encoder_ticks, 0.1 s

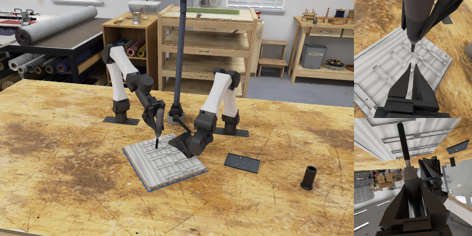R joints 45 -14 132 1 89 0, 338 -20 146, 61 63 -48, -72 70 0, 31. L joints 19 24 104 53 40 89, 344 35 90, -26 -72 -64, -94 34 0, 10. Camera 1373 222 798, -86 -14 -49, -17 99 2
2559,1886,3548,2056,3063,2046,31,2264,2327,3232,2646,2504,3056,10

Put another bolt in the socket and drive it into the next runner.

2561,1889,3548,2054,3065,2046,27,2264,2327,3232,2646,2504,3056,10
